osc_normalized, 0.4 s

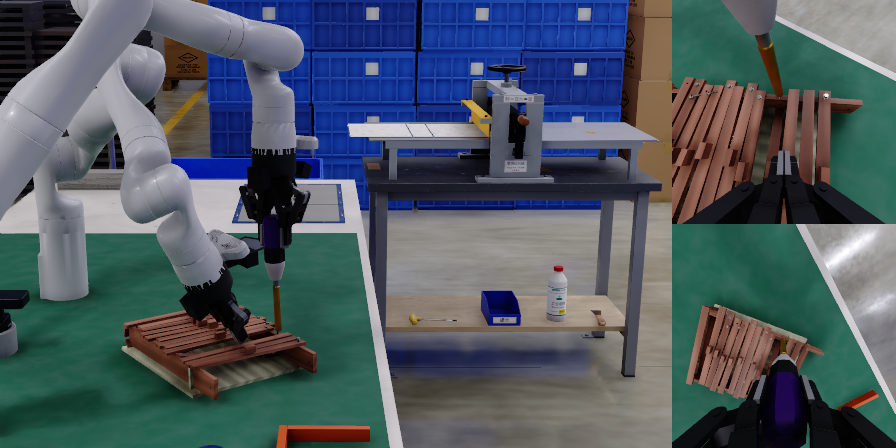R 514 -36 228, 0 -4 -100, 83 -55 2, 34. L 452 -105 77, 34 41 -85, 66 -74 -9, 0. Camera 585 -1731 669, 2 97 -24, 100 -2 0

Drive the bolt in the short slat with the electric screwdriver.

[0.000, 0.000, 0.000, 0.000, 0.000, 0.000, 1.00, 0.000, 0.000, 0.000, 0.000, 0.000, 0.000, 1.00]
